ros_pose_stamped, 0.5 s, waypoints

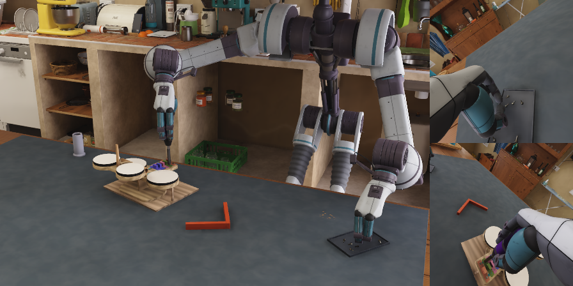R 646 -372 953, -2 1 -100, 94 34 -1, 25, tips 23 35 153, 33 80 154, 9 81 154. L 759 316 788, 3 -3 -100, -100 2 -3, 0, tips 24 -44 133, 27 -72 136, 9 -54 92. Base. Camera 2017 472 1547, -84 -41 -37, -44 90 0
right_pose: {position: {x: 0.6465, y: -0.3716, z: 0.9525}, orientation: {x: -0.573, y: -0.819, z: 0.002, w: 0.009}}
right_gripper: {position: 0.0248}
right_thumb: {thumb_x: 0.0227, thumb_y: 0.0354, thumb_z: 0.1529}
right_index: {index_x: 0.0331, index_y: 0.0799, index_z: 0.1544}
right_middle: {middle_x: 0.0090, middle_y: 0.0814, middle_z: 0.1542}
left_pose: {position: {x: 0.7585, y: 0.3163, z: 0.7884}, orientation: {x: 0.701, y: -0.713, z: 0.021, w: 0.002}}
left_gripper: {position: 0.0000}
left_thumb: {thumb_x: 0.0240, thumb_y: -0.0444, thumb_z: 0.1330}
left_index: {index_x: 0.0270, index_y: -0.0719, index_z: 0.1355}
left_middle: {middle_x: 0.0089, middle_y: -0.0543, middle_z: 0.0925}
base: {forward: 0.0000, left: 0.0000, turn_left: 0.000}

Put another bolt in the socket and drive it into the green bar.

right_pose: {position: {x: 0.6476, y: -0.3682, z: 0.9525}, orientation: {x: -0.574, y: -0.819, z: 0.002, w: 0.009}}
right_gripper: {position: 0.0099}
right_thumb: {thumb_x: 0.0236, thumb_y: 0.0584, thumb_z: 0.1459}
right_index: {index_x: 0.0315, index_y: 0.0694, index_z: 0.1514}
right_middle: {middle_x: 0.0092, middle_y: 0.0694, middle_z: 0.1490}
left_pose: {position: {x: 0.7584, y: 0.3163, z: 0.7884}, orientation: {x: 0.701, y: -0.713, z: 0.021, w: 0.002}}
left_thumb: {thumb_x: 0.0241, thumb_y: -0.0451, thumb_z: 0.1331}
left_middle: {middle_x: 0.0089, middle_y: -0.0543, middle_z: 0.0918}
base: {forward: -0.0002, left: 0.0000, turn_left: 0.000}
